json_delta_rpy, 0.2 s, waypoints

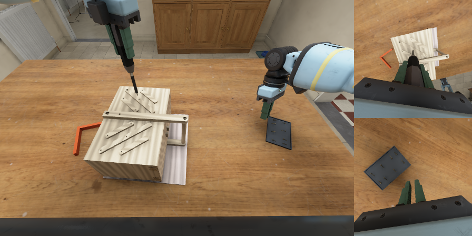R 557 -348 99, -36 -5 -93, -58 80 18, 11. L 573 136 349, 0 0 -100, -51 -86 0, 29. Base. Camera 190 0 545, 62 0 -78, -1 -100 0

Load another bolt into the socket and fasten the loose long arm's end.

{"right": {"position": {"x": 21.2, "y": -56.3, "z": -24.7}, "rotation": {"roll": 3.3, "pitch": -14.7, "yaw": 19.8}}, "left": {"position": {"x": -0.6, "y": -0.4, "z": 1.3}, "rotation": {"roll": -0.3, "pitch": 0.0, "yaw": 0.1}, "grip": 0.00}, "base": {"forward": -0.2, "left": -0.4, "turn_left": 0.0}}
